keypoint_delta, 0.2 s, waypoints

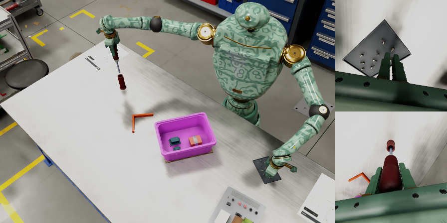R -397 1209 1516, 0 100 0, 22 0 98, 35. L 446 1486 798, -10 99 8, -61 0 -79, 7. Base. Camera 1521, -4 76 64, 100 6 0

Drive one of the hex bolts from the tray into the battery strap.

R500499500503500512498500488 L500518502497500496503500504 B500501500
